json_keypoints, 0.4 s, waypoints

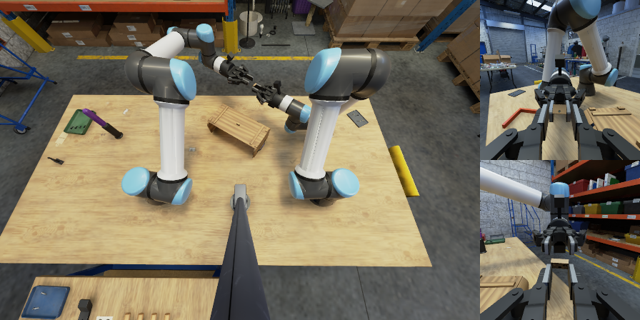R 547 -84 215, 57 82 1, 82 -57 0, 21. L 583 -30 240, -57 -82 0, -82 57 -1, 30. Camera -103 0 839, 38 0 -93, 1 -100 0
{"right": {"points": [478.1, -182.2, 213.8, 529.9, -72.1, 215.0, 563.5, -95.5, 215.2]}, "left": {"points": [651.1, 68.5, 239.8, 562.3, -16.0, 239.4, 603.7, -44.5, 239.9]}}

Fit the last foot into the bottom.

{"right": {"points": [478.2, -182.2, 213.9, 538.5, -78.0, 215.1, 555.1, -89.6, 215.2]}, "left": {"points": [638.1, 48.8, 241.1, 549.3, -35.6, 240.7, 590.6, -64.2, 241.2]}}
